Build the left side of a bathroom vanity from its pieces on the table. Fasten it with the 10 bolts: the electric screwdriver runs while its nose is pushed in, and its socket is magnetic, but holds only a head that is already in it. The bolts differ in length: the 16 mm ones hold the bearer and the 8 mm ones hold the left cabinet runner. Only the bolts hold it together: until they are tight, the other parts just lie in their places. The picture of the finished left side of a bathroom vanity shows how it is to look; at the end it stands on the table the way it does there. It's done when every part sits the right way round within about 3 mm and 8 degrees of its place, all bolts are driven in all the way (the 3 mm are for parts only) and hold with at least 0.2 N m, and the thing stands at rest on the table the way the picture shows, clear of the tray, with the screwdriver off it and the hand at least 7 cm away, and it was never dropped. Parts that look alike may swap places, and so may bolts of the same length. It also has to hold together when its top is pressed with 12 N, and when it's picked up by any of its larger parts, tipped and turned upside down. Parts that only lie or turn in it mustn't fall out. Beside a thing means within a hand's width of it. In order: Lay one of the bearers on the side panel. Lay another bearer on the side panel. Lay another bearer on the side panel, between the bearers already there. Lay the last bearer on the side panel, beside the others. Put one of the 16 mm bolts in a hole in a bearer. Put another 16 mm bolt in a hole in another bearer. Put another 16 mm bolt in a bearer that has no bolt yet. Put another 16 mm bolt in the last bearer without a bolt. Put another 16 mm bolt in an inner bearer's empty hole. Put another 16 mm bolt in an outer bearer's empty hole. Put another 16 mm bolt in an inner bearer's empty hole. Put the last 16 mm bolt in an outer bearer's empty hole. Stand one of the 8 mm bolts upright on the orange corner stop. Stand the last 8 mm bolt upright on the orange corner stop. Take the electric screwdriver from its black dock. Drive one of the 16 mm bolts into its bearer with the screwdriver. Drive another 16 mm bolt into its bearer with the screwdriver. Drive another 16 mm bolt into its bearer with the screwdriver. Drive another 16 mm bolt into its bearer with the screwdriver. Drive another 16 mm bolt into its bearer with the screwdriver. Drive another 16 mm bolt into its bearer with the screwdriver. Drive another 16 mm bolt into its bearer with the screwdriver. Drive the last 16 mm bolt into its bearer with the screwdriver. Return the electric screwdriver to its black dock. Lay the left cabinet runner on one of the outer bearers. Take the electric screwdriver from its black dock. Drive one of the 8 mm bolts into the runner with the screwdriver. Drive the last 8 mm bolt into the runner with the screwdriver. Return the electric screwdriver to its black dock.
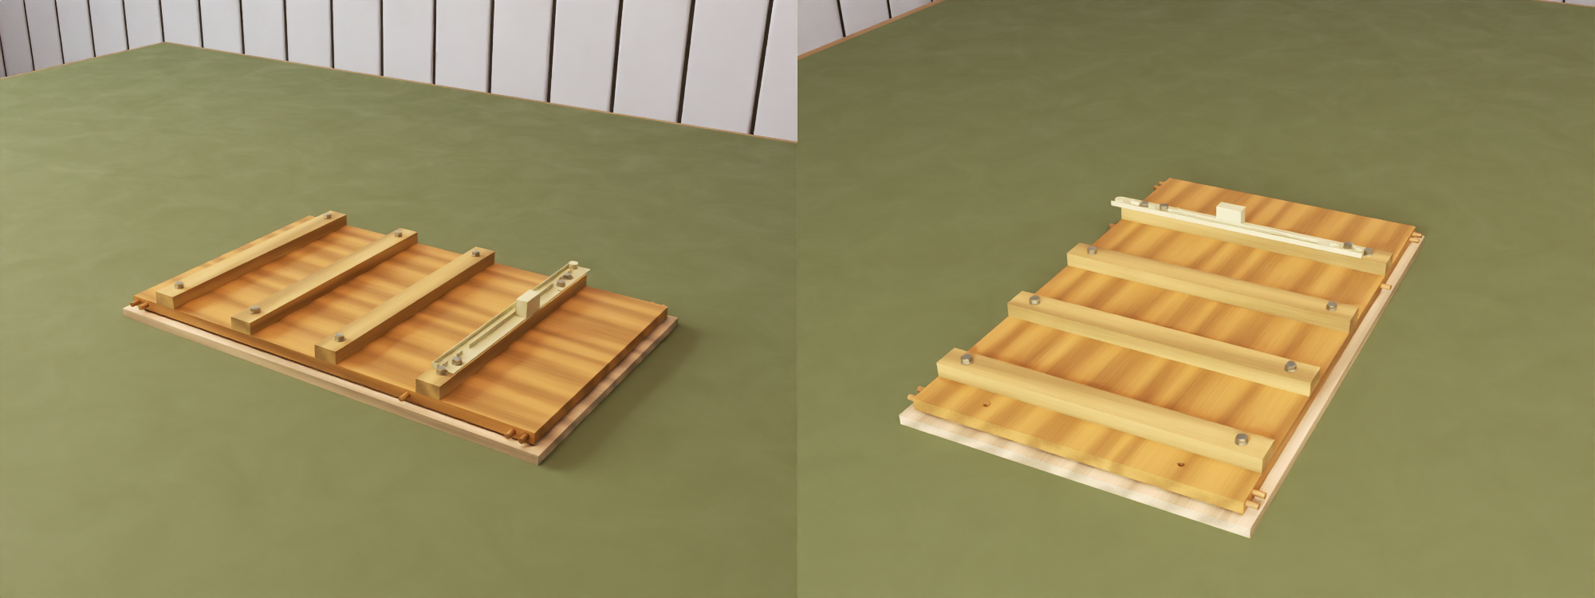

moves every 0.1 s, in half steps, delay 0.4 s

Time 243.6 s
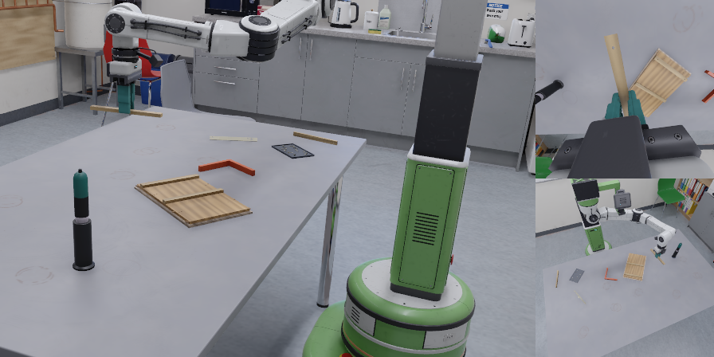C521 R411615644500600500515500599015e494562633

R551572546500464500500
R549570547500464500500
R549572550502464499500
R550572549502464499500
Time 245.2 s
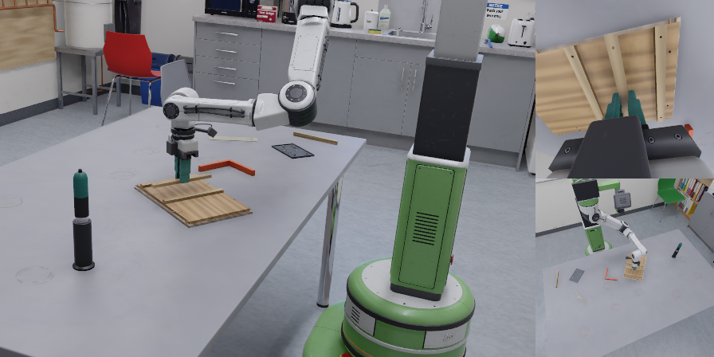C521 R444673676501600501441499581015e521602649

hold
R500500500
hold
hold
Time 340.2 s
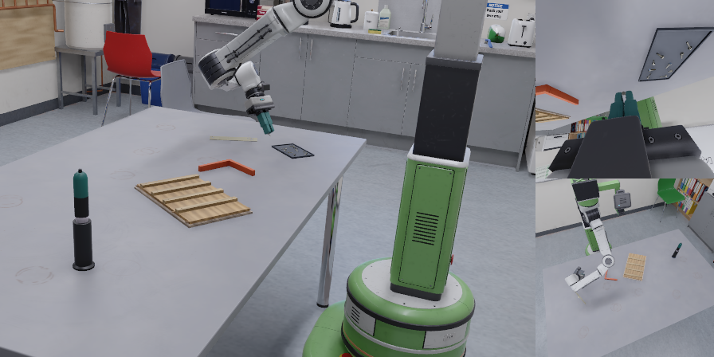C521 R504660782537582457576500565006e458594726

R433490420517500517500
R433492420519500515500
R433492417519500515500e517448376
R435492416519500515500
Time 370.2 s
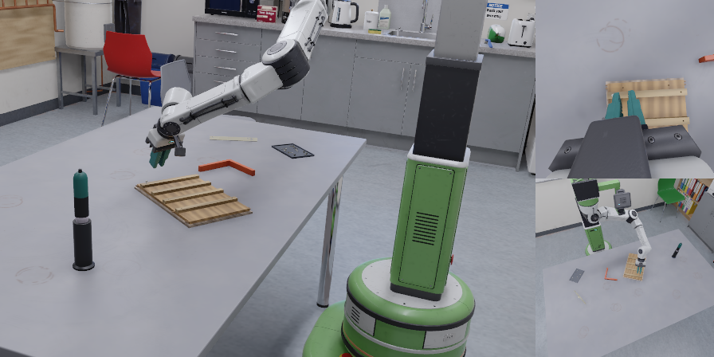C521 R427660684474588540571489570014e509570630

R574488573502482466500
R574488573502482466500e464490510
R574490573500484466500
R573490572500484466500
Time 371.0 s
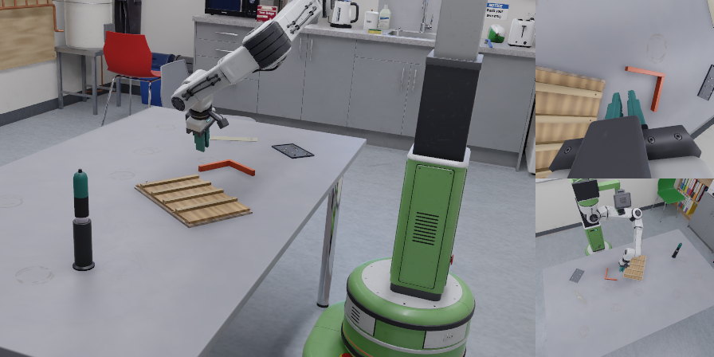C521 R458655716508591541537459583014e495563633

R571502576494484466500
R573502577494484466500
R573500577494484468500e462544551
R571500576491484468500
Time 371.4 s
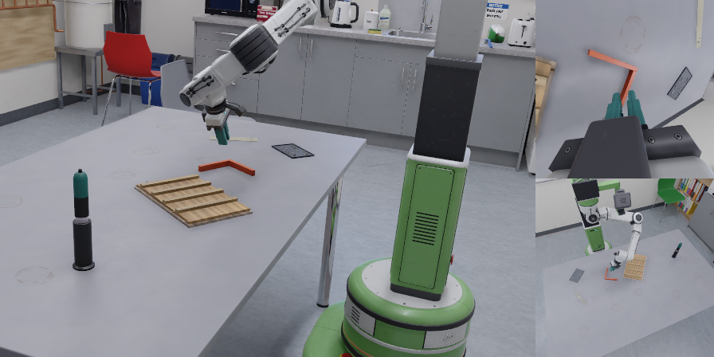C521 R474654732525588541516455588014e485568639

R573504575491486468500
R571508573491486468500
R570510574490486467500
R568512576488486468500
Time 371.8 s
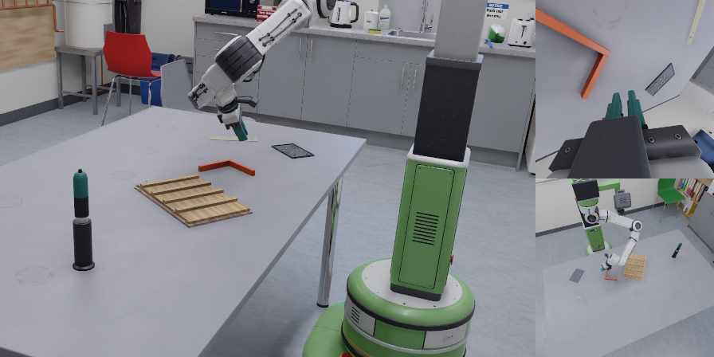C521 R490654748541582540494458591014e477578650

R568514576488486468500
R566516575488488468500e499558575
R563516575485488468500
R562518571485490471500
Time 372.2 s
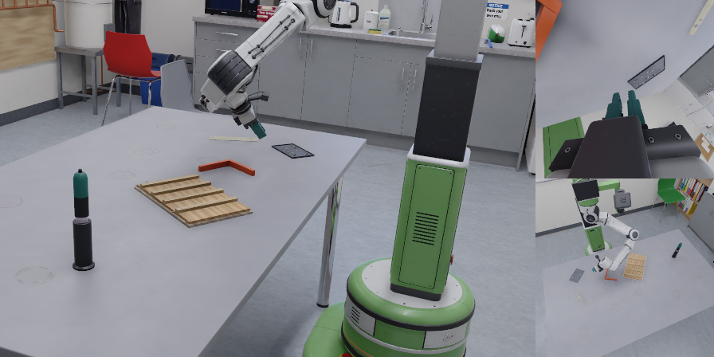C521 R505656764556573539476469592014e474591664

R559526562488490474500
R549536550490492479500
R532546533493496485500
R516548518496498493500
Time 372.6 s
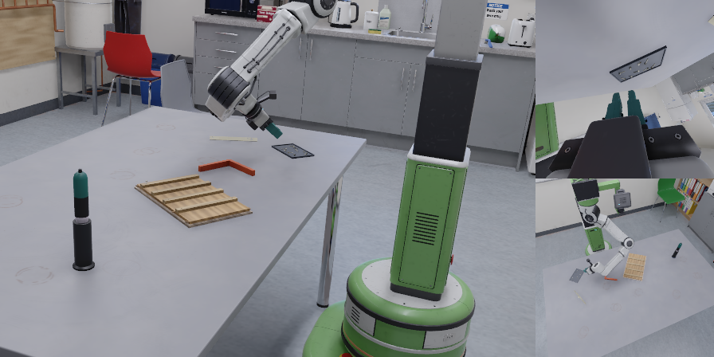C521 R519660780569562537462487592014e475604680

R505540509499498496500
R501528504
R501518502
R502512499
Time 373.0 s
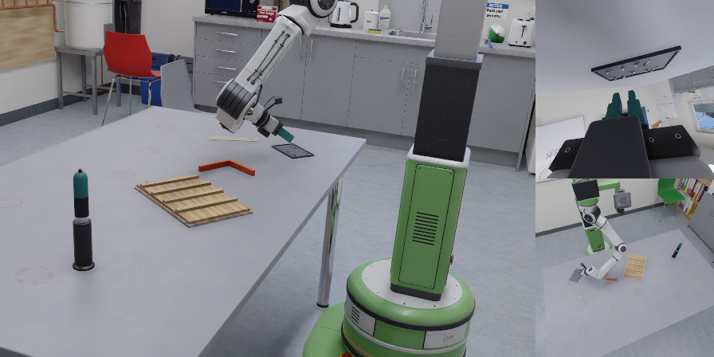C521 R528668789576554536457499590014e481612690

hold
hold
hold
hold
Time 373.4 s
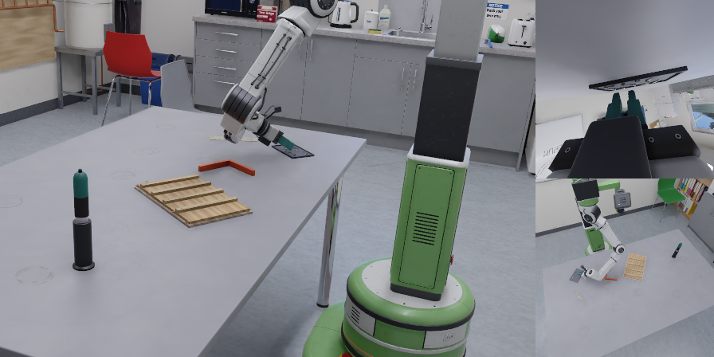C521 R528674790576553537457500590014e484614691

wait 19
R500504503
R498506504
R498508501
R499508498
R502506499
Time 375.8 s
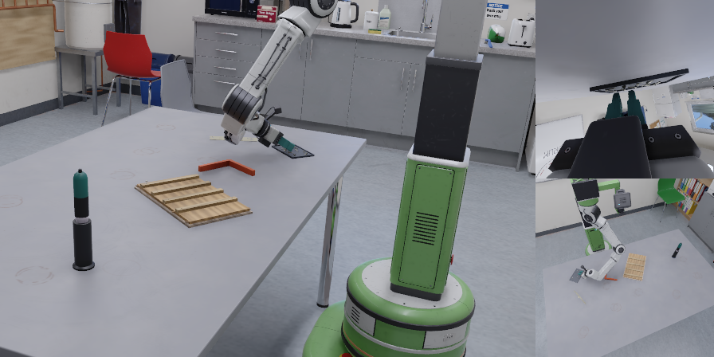C521 R528674790576554537457500590014e484614691

R502504499
R502504499
R500504500
R500504500
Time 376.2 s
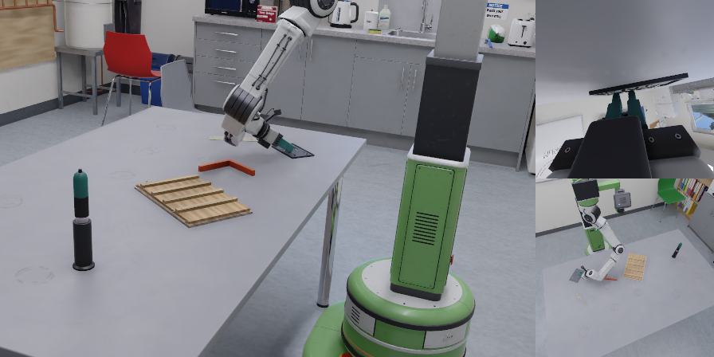C521 R528676791576554537457500590014e484615692

hold
R501502502
hold
R500500500
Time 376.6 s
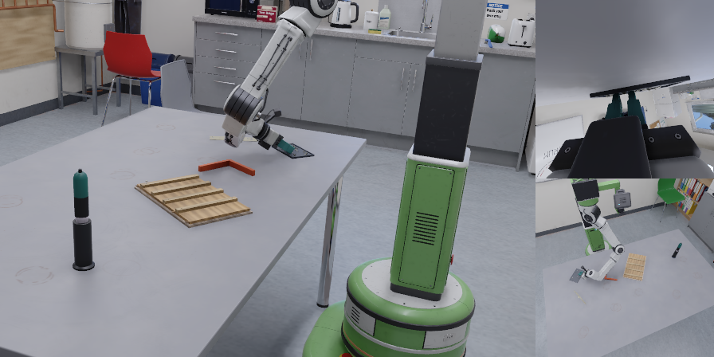C521 R528677790576554537457500590014e485615692

hold
hold
hold
hold
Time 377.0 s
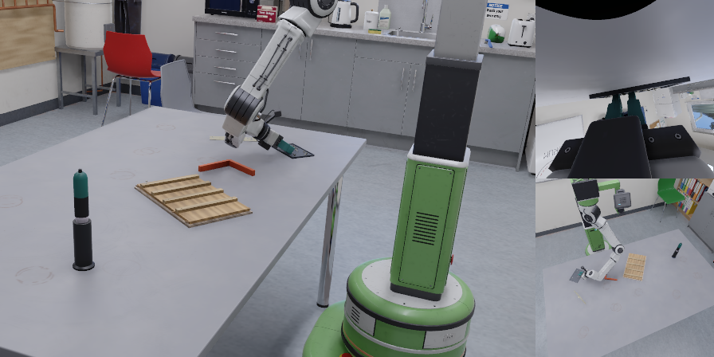C521 R528677791576554537457500590014e485615692

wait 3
R500500500500500500497
hold
hold
R501500502500500500497
hold
R501500502501500502497
hold
hold
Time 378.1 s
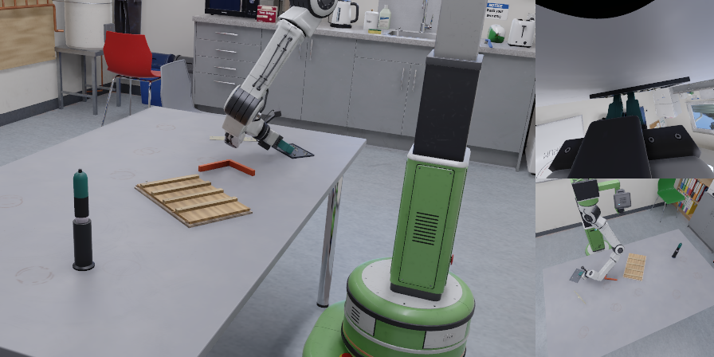C521 R528677791576553537457500590007e485615692

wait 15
R500494500
R500488500
R500476500
R499462498
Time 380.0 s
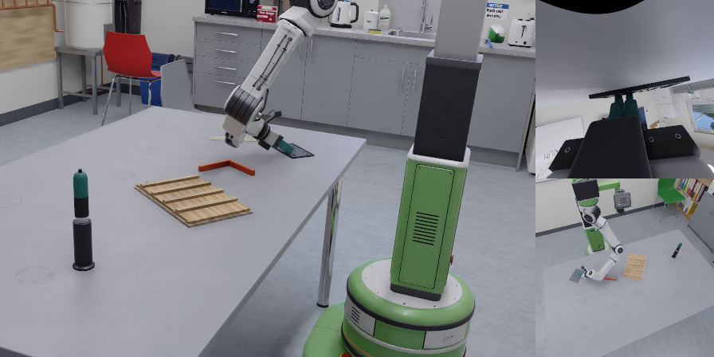C521 R528677791576554537457499590006e485615692

R494448490500500503500
R487440479502502506500
R470448460506506513500
R456462440510508521500
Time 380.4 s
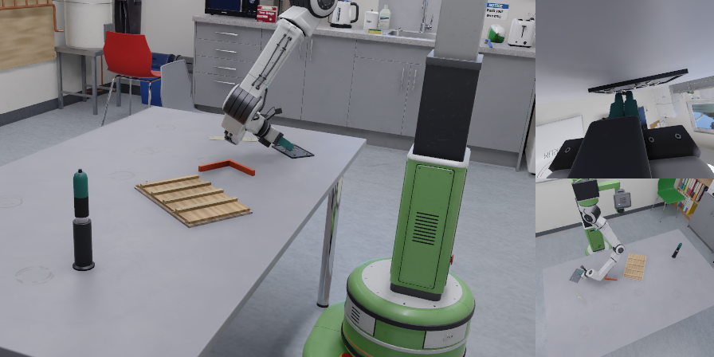C521 R528672791576554537457499590006e483613691

R448476428514510525500
R447484424514510528500
R447488421512512529500
R445486421511512528500
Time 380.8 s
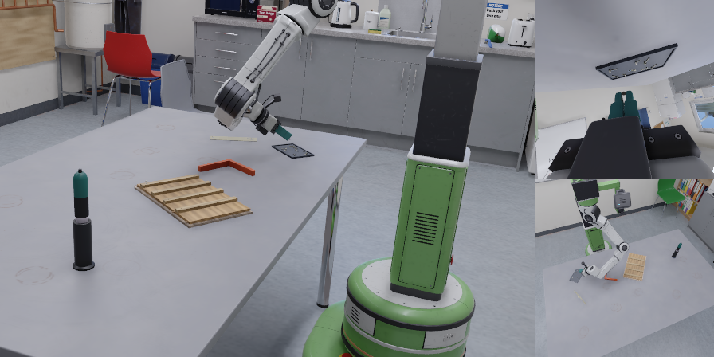C521 R522662782571560537460491591006e477605681

R442486421511514528500e499436429
R439488421511514528500
R435490419509514529500
R433490417509514529500
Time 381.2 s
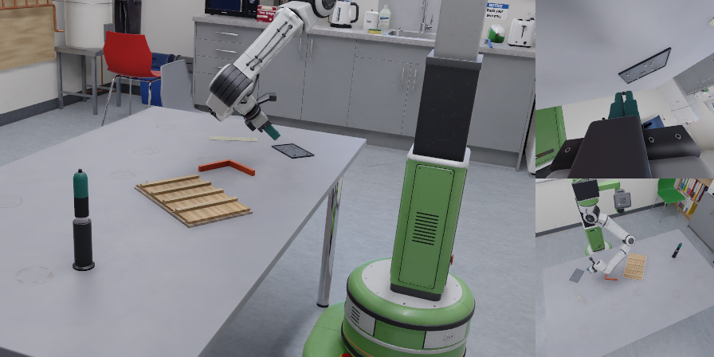C521 R511659766560570538471475592006e476593664

R433492417508516527500
R436496420508516527500
R437496422506516529500e532446451
R439496421506514529500
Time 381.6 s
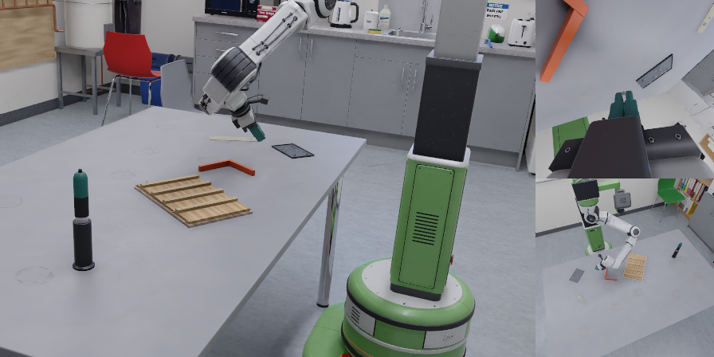C521 R497656748548579538487463592006e479580650

R438498419506516529500
R438500419505516530500e542460463
R439502418504516529500
R442502418504516529500
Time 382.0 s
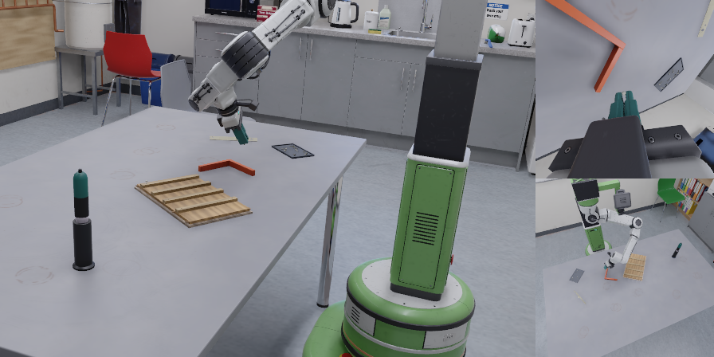C521 R483655731535586538506457590006e487568639

R442502421502518530500
R440502422499518530500e538478480
R439502421501518528500
R440504419501518528500
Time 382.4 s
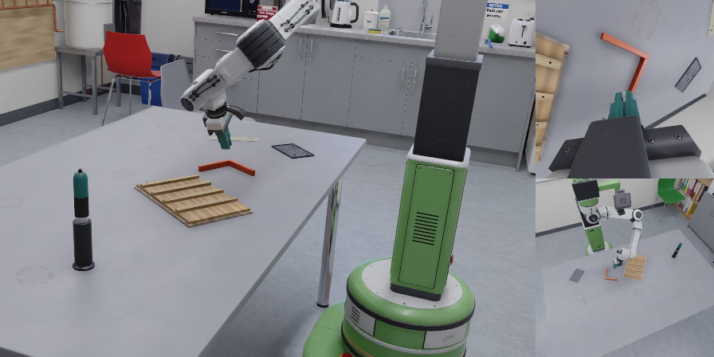C521 R470655713521590538526457587006e497561631

R440506422499516530500e536500490
R436508426498516531500
R436508423497518530500
R435506422497518530500
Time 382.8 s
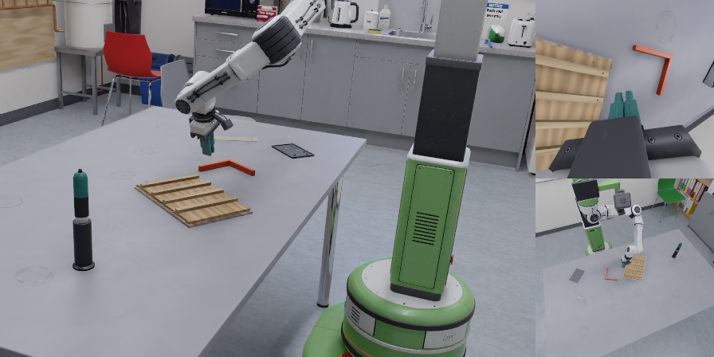C521 R457656696506593537546465581006e506559627

R435506419497518530500e523520502
R436508420495516528500
R445516431494514524500
R456528443494512521500
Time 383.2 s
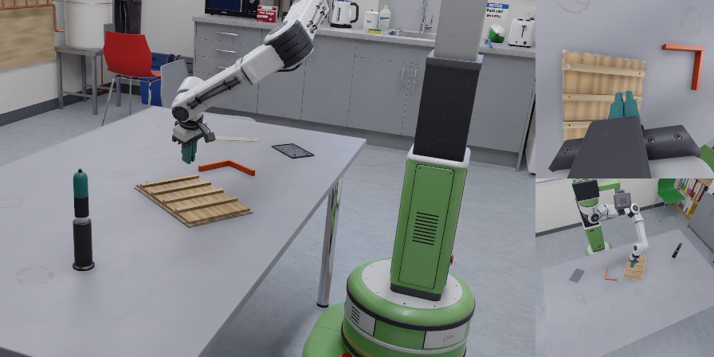C521 R443658680490593536563478575006e513562627

R470540460498508515500
R482546476498506510500
R491542489
R495532497e492518509
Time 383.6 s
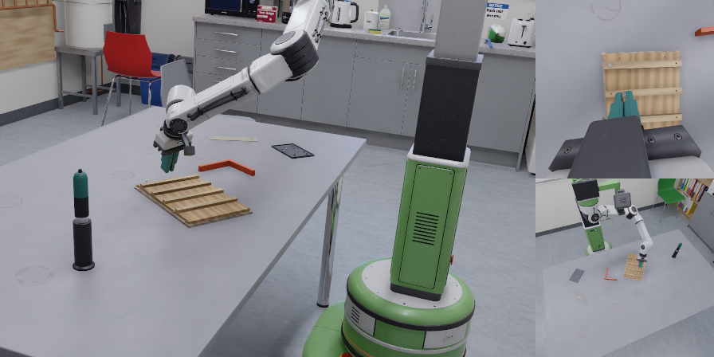C521 R431661665478591534573492568006e515569628

R497520500
R498510501
R501504502
hold
